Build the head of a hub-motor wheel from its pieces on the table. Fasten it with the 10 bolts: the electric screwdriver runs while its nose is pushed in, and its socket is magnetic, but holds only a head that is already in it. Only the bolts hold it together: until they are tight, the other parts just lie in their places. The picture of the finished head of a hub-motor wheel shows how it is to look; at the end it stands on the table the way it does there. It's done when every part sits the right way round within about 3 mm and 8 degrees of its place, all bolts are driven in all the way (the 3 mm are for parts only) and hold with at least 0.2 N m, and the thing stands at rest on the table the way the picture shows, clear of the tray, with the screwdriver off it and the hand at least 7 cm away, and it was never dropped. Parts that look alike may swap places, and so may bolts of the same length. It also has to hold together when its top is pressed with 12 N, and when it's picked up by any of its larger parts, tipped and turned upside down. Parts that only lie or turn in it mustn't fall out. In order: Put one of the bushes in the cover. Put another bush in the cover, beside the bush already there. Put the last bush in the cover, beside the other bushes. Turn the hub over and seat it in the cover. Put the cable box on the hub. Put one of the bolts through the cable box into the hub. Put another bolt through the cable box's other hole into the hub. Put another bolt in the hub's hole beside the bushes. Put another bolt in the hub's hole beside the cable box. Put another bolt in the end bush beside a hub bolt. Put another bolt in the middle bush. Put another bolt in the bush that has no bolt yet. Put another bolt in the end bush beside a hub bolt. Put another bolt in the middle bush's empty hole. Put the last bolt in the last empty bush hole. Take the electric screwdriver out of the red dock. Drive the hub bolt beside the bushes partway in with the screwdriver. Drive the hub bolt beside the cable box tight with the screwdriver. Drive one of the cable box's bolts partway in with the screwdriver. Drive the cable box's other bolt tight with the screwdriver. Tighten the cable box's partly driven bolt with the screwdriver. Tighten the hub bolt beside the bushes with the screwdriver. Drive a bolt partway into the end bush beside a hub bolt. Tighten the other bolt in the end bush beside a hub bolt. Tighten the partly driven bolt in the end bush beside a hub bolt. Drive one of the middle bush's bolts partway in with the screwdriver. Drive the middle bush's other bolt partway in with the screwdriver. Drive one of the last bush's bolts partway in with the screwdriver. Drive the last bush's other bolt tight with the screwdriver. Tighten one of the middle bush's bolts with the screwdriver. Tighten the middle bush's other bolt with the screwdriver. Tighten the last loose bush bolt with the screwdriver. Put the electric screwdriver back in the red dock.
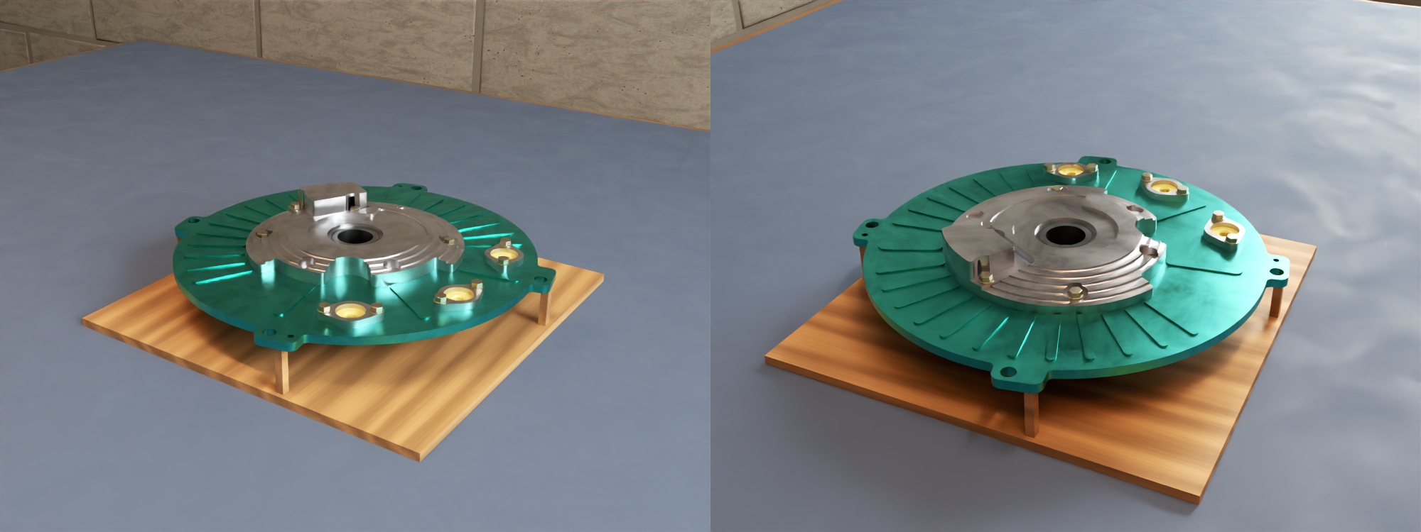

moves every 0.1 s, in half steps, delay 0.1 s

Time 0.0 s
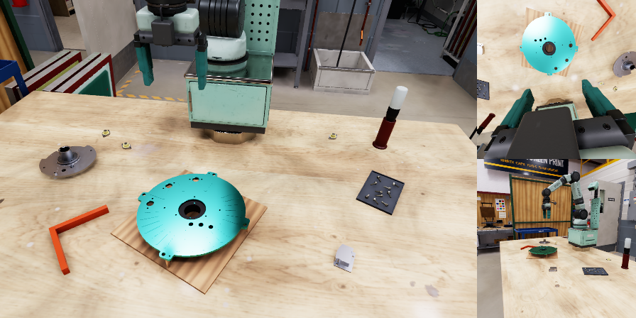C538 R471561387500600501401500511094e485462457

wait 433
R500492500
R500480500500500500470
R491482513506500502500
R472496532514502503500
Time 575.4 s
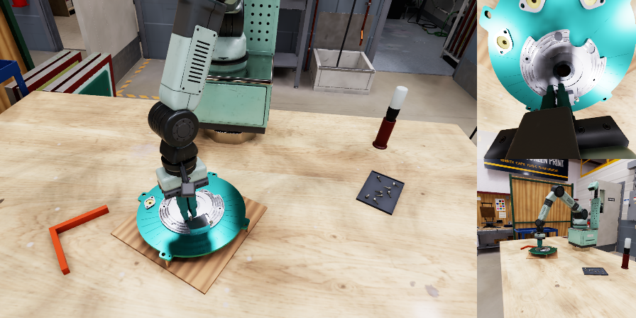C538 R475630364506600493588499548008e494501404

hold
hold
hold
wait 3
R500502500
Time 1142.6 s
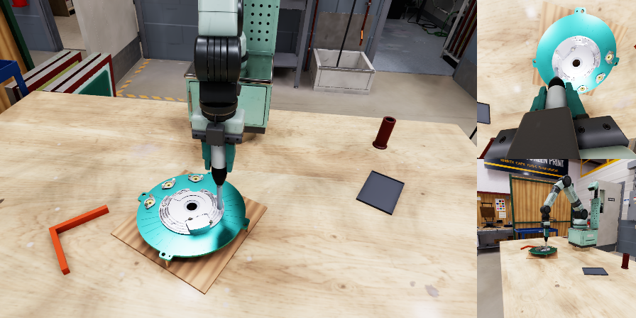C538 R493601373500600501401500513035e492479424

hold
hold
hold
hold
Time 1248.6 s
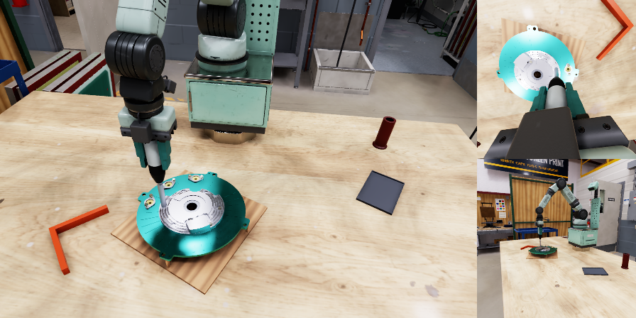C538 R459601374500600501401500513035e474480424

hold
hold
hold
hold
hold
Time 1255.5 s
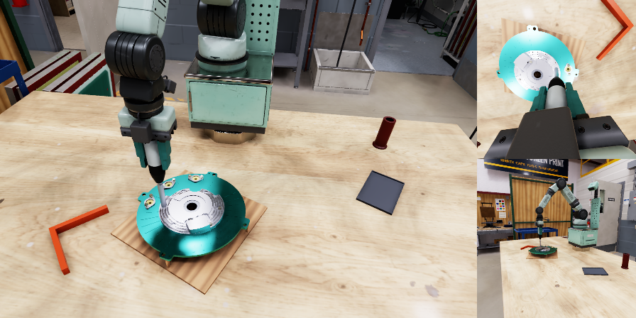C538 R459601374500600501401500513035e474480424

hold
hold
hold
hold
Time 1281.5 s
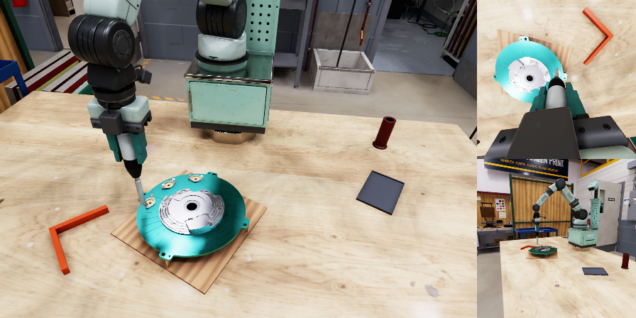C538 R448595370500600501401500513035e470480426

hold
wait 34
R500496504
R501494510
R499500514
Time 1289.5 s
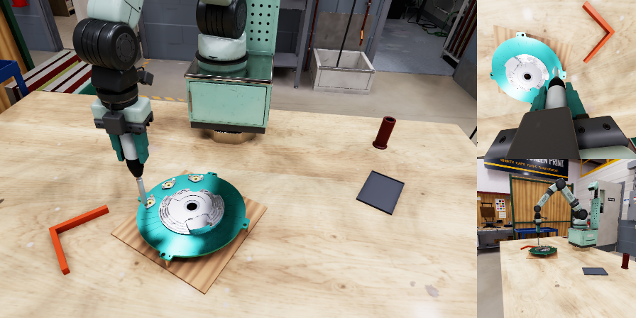C538 R448597374500600500401500513035e469480427

R500502500
hold
R500500500
R500502500
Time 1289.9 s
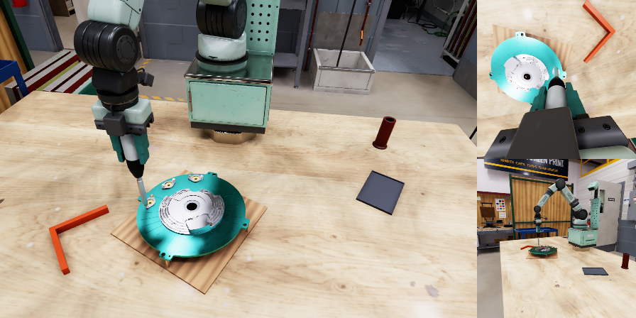C538 R448598374500600500401500513035e469480426

hold
R502502500
hold
R502502500
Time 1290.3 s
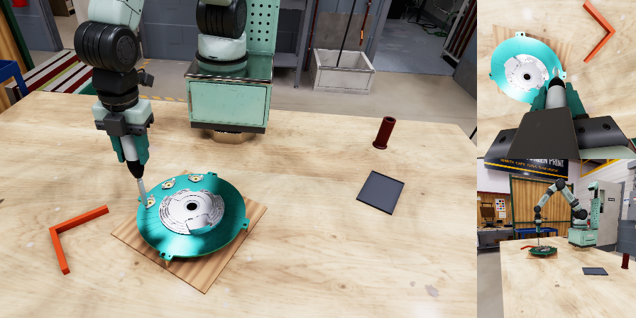C538 R448598374500600500401500513035e469480426

R502500500
R502500500
R502500500
R502502500
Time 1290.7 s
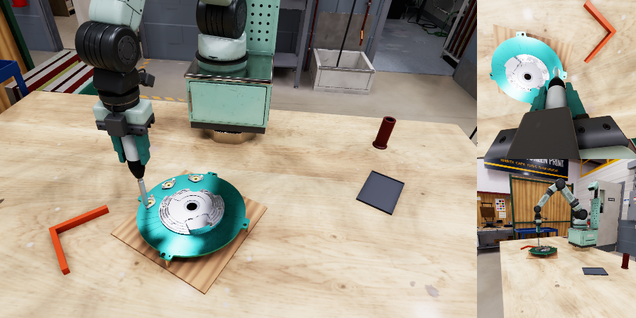C538 R449598374501600500401500513035e469480426

hold
R500500500
hold
hold
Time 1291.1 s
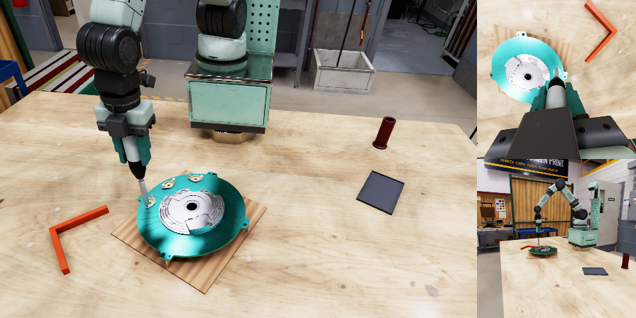C538 R449598374501600500401501513035e469480426

R500500500
hold
hold
hold
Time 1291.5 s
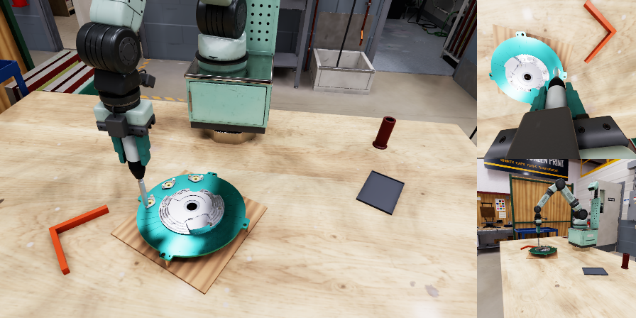C538 R449598374500600500401500513035e470480426

hold
hold
hold
hold
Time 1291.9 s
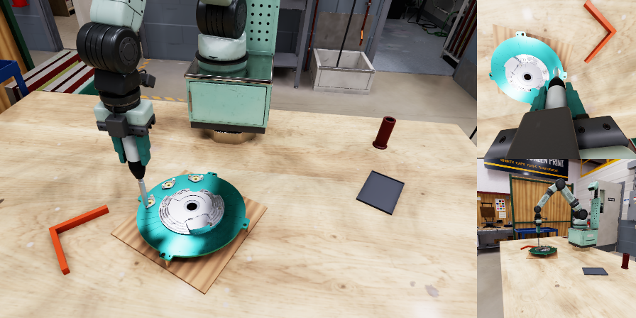C538 R449598374500600500401500513035e470480426

hold
hold
R500502500
hold
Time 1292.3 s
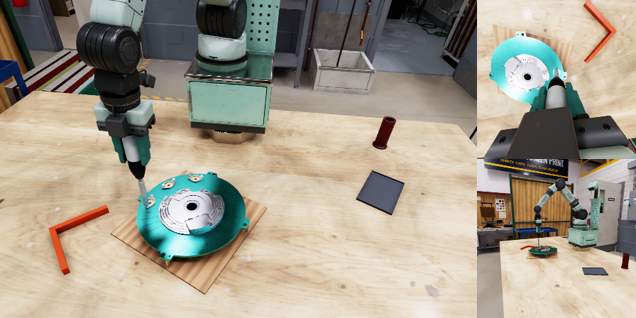C538 R449598374500600500401500513035e470480426

R500504500
R500504500
R500502500
R502504502
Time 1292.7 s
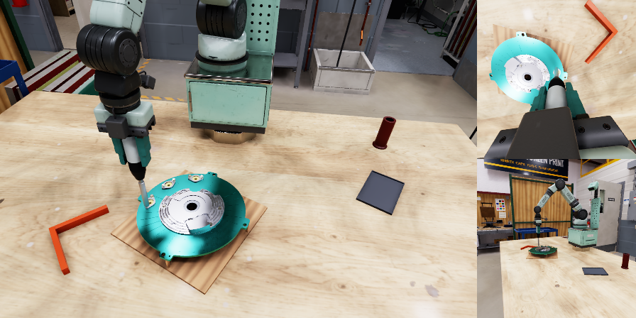C538 R449599374501600500401501513035e469480426

hold
R500504502
R498506502
R498506502502500500500
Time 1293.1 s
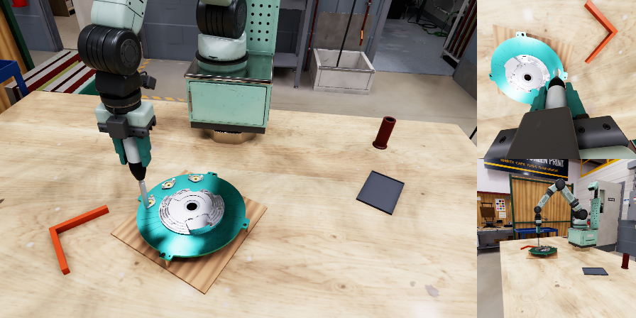C538 R449599374500600500401500513035e469480426

R498504500
R498504500
R498506500
R500506500
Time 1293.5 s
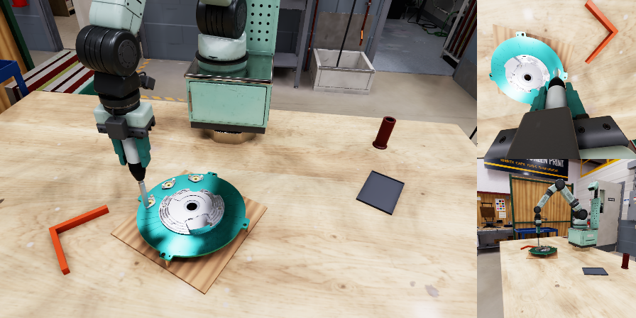C538 R449599373501600500401501513035e469481425

R502506500
hold
hold
R502504502
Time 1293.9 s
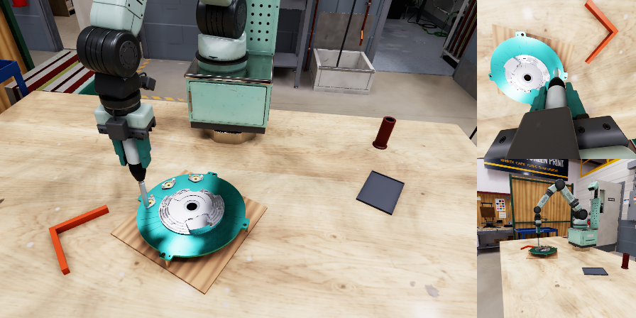C538 R449600373501600501401500513035e469481425

R500506502
hold
hold
hold
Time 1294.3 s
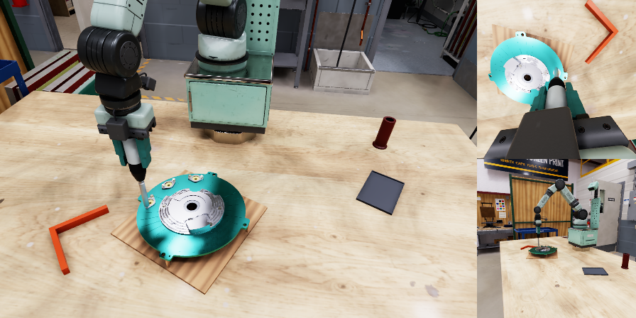C538 R449600373501600500401501513035e469481425

hold
hold
hold
hold
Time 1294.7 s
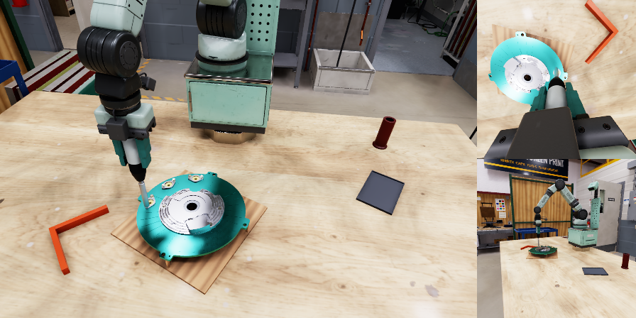C538 R449600373501600500401500513035e469481425

hold
hold
hold
hold
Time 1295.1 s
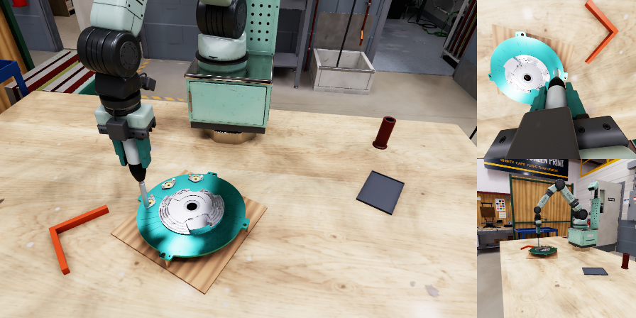C538 R449600373501600500401500513035e469481425

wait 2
R500508502
hold
R500508502
R500508502
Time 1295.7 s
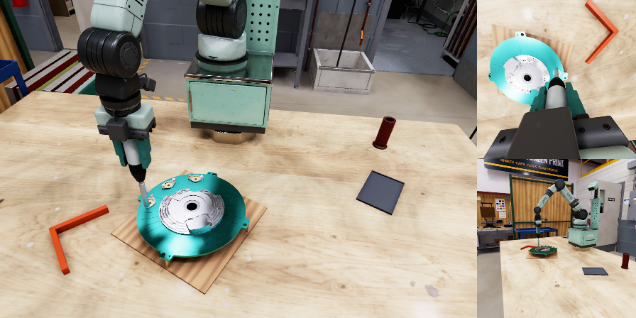C538 R449600373501600500401501513035e469481425

hold
R500510502
hold
hold
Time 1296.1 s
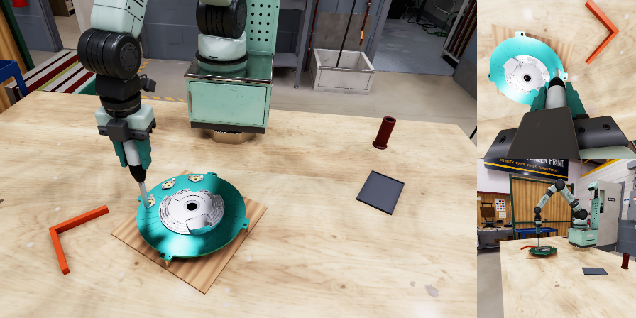C538 R449601373501600500401501513035e469481425

hold
R500510502
hold
hold
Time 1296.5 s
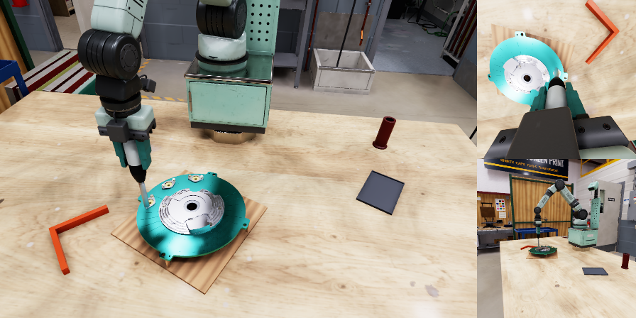C538 R449601373501600500401501513035e469481424

R500510502
hold
hold
R500510502
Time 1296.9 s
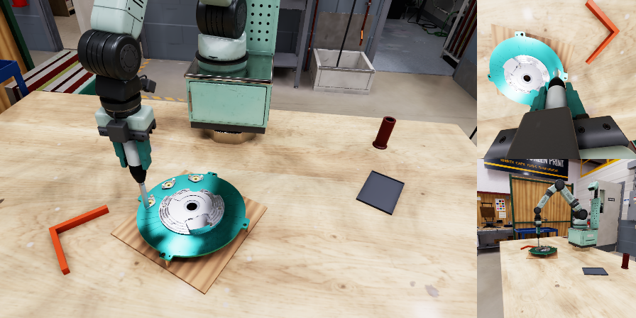C538 R449601373501600500401501513035e469481424

hold
R500510502
hold
R500510502
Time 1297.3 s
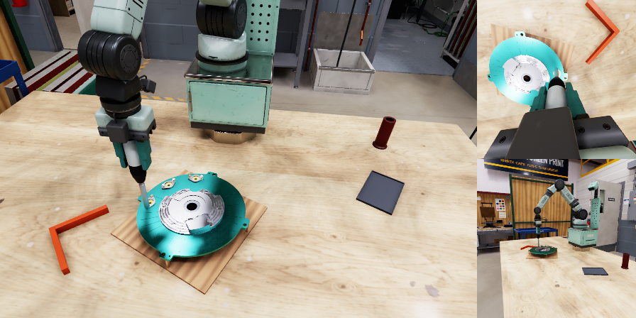C538 R449601373501600500401501513035e469482424

hold
R500510502
hold
R500510502
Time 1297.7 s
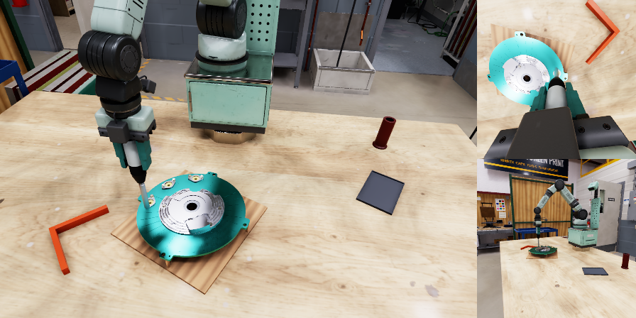C538 R449601373501600500401501513035e469482424

hold
R500510502
hold
hold
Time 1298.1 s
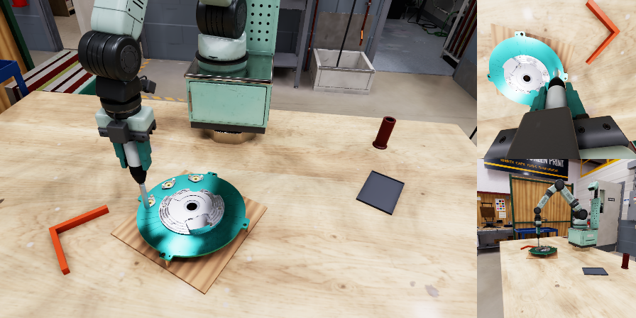C538 R449601373501600501401501512035e469482424

R500510502
hold
hold
hold
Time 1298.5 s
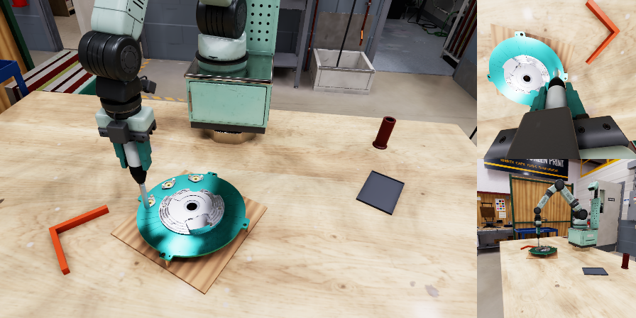C538 R449601373501600501401500513035e469482424

hold
hold
hold
hold
hold
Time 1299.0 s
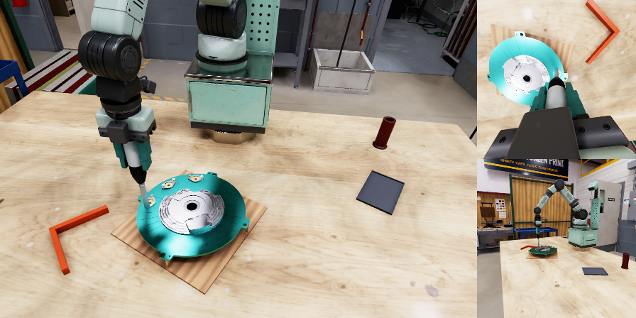C538 R449601373501600501401500513035e469482424

hold
R500504502
R500496502
R500482502
R500472508
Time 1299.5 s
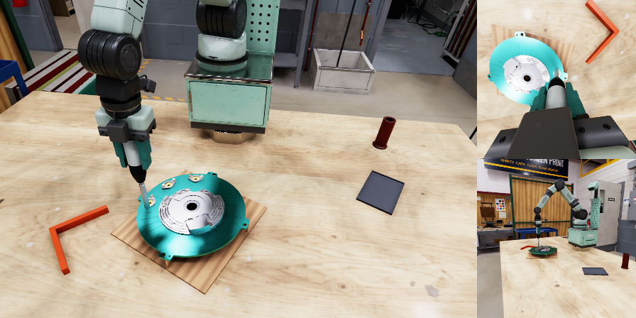C538 R449601373501600500401500513035e469481425

R501466518
R502474526
R504486532
R504500528
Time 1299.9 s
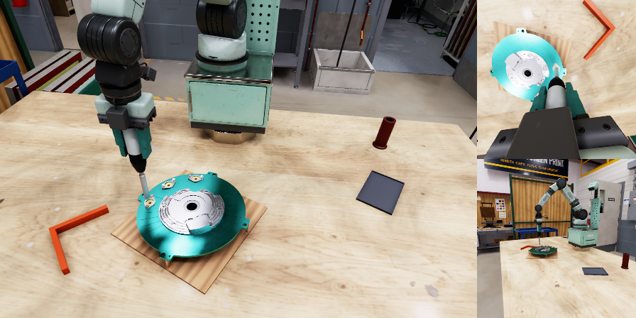C538 R449595377500600501401500513035e470477429

R503510516
R502514508502500500500
R502512502
R500506500
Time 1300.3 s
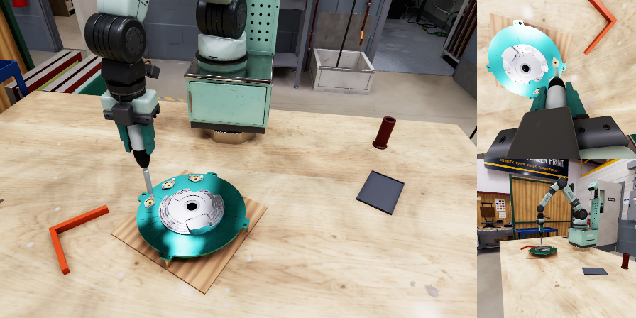C538 R450597381501600501401500513035e470477430

hold
hold
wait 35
R500500500
R500504500
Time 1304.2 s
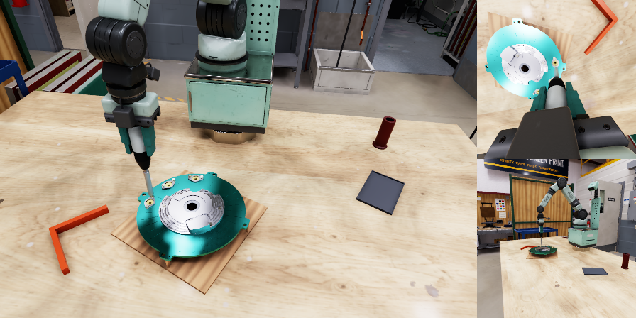C538 R450598381500600501401500513035e470477430

R502508500
R502510500
R500510502
R500510502
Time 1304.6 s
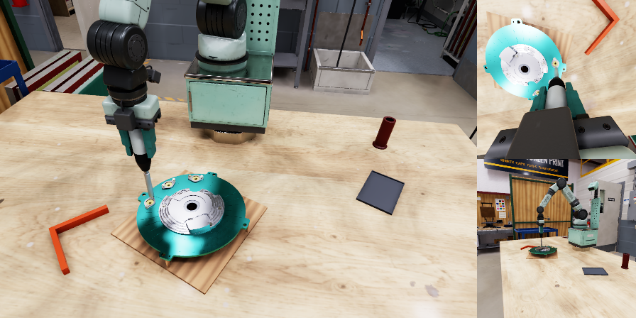C538 R450599381500600501401500513035e470478429

hold
R500508500
R500508500
hold
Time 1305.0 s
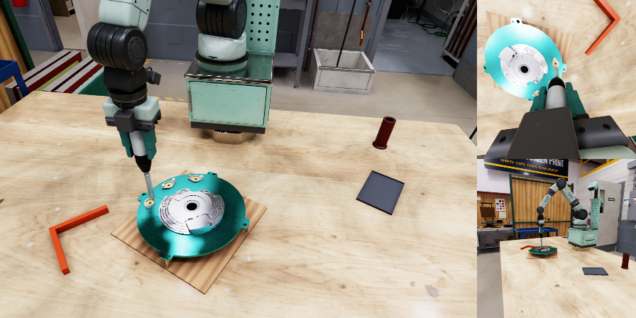C538 R450600381501600502401500513035e470478428

R500508502
hold
R500508500
R500508500
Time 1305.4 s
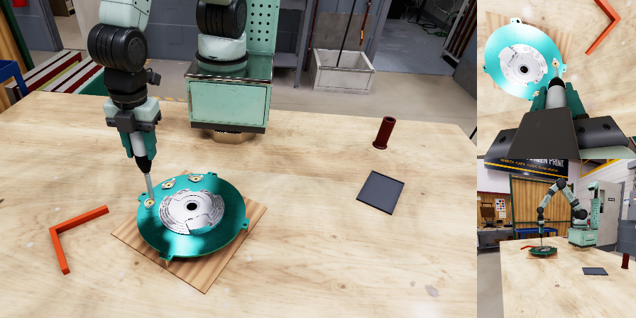C538 R450600381501600501401500513035e470478428

hold
R500508502
R500510502
hold
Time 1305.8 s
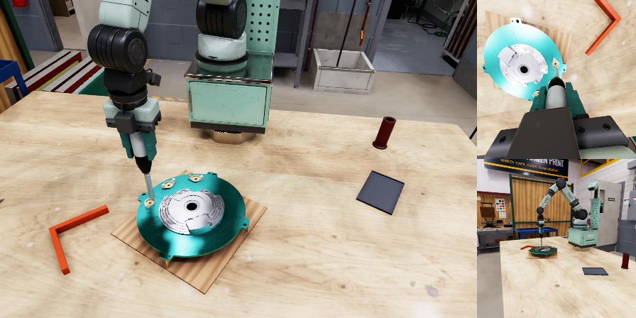C538 R450601381501600501401500513035e470479428

hold
hold
R500510500
hold
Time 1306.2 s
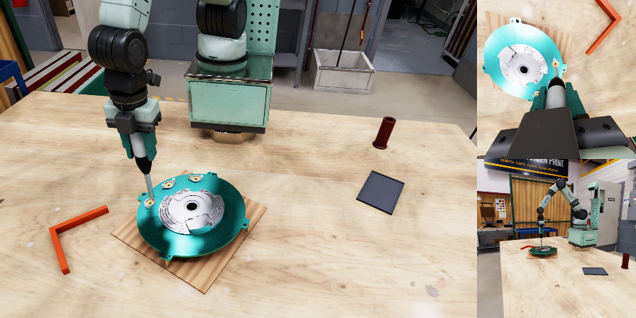C538 R450601381501600501401500513035e469479428

hold
hold
hold
hold
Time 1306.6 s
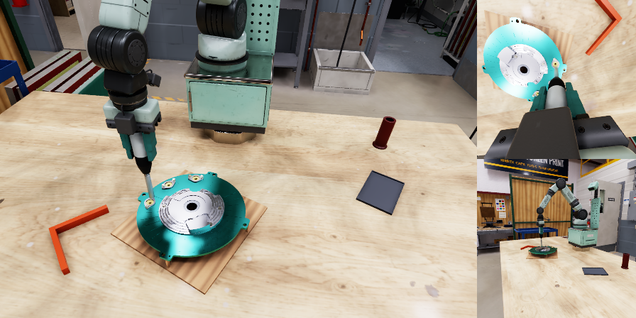C538 R450601381501600502401500513035e469479428

R500510502
hold
hold
hold
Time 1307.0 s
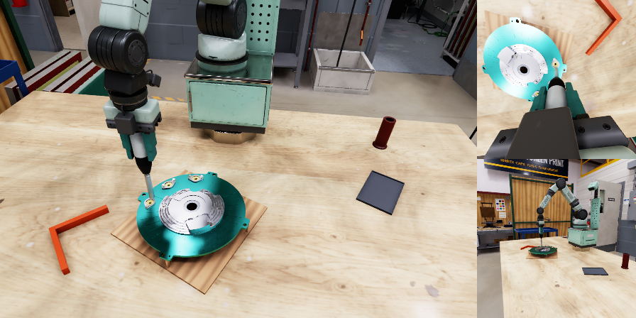C538 R450601381501600501401500513035e469479428

hold
hold
hold
R500510500
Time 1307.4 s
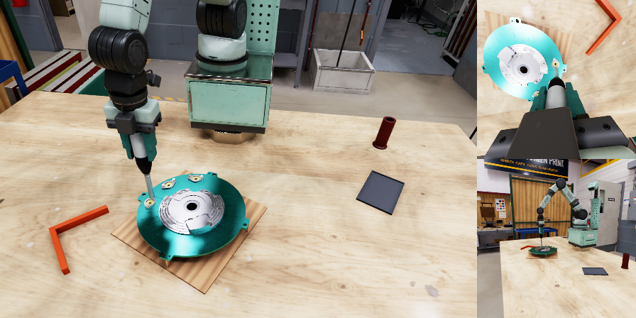C538 R450601381501600501401500513035e469479428

hold
hold
hold
hold
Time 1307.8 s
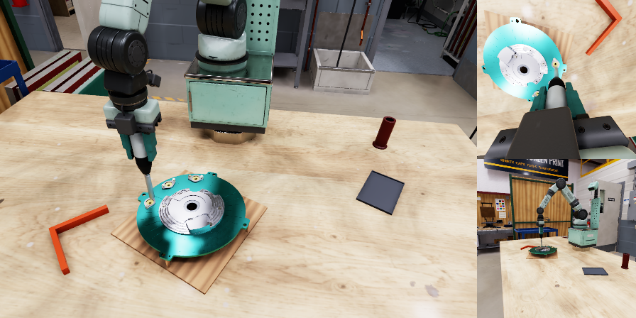C538 R450601381501600502401500513035e469479427

hold
hold
hold
hold
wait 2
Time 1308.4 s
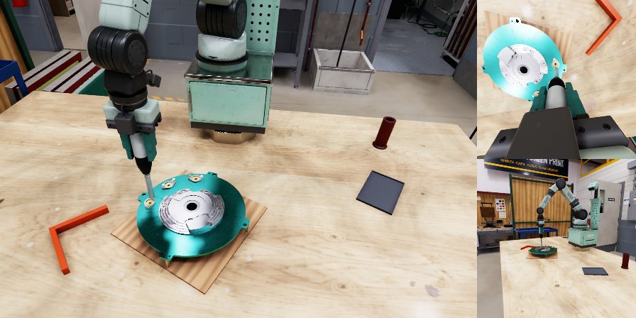C538 R450601381501600502401500513035e469479427

hold
hold
hold
hold
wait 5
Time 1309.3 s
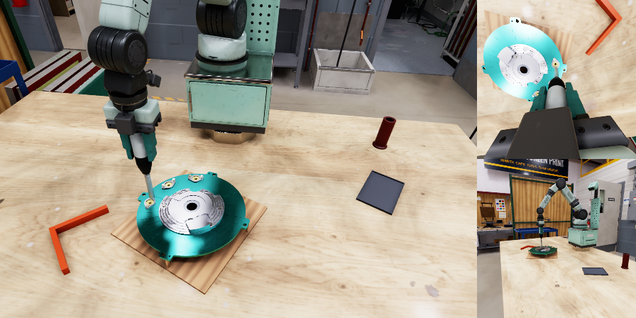C538 R450601381501600502401500513035e469479427

hold
hold
hold
hold
hold
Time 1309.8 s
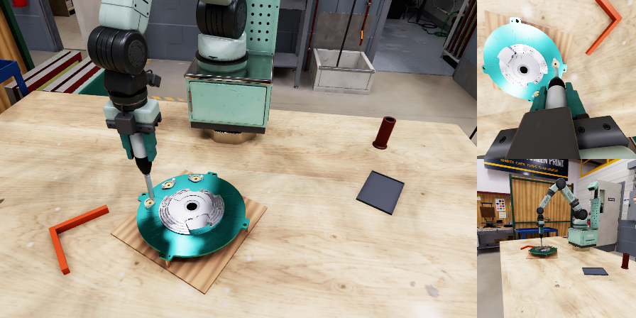C538 R450601381501600502401500513035e469479427

hold
hold
hold
hold
hold
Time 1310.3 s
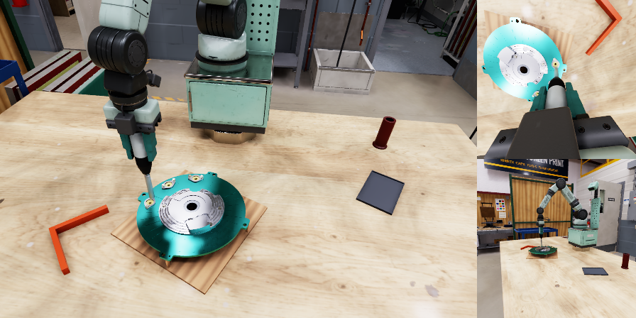C538 R450601381501600502401500513035e469479427

hold
hold
hold
hold
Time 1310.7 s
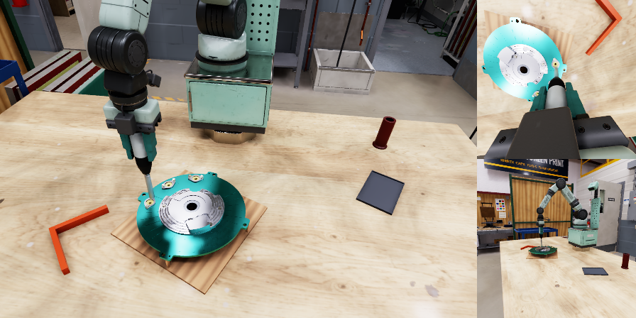C538 R450601381501600502401500513035e469479427

hold
hold
hold
hold
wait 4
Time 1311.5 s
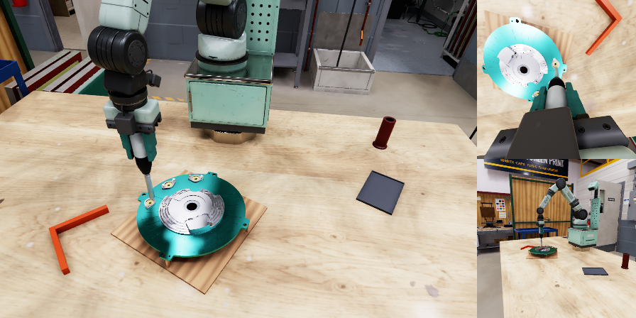C538 R450601381501600502401500513035e469479427

hold
hold
hold
hold
hold
